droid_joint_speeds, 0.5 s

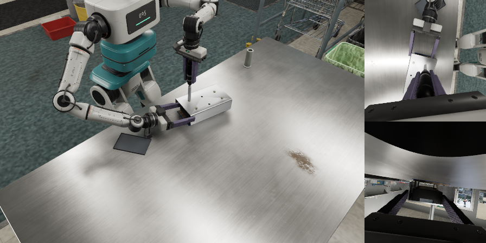R joints 16 53 -50 97 -26 29 -112, 461 -100 811, 42 89 -18, -90 43 0, 108. L joints 93 3 -81 79 91 -99 -16, 445 -49 968, 0 0 -100, -100 5 0, 30. Torso joints 331. Base. Camera 1008 -952 1745, -39 59 -70, 83 56 1

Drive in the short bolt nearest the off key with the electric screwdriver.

[0.00, 0.00, 0.00, 0.00, 0.00, 0.00, 0.00, 0.24, -0.03, 0.01, -0.02, 0.02, -0.02, 0.02, 0.00, 0.89, 0.000, 0.000, 0.000, 0.000]
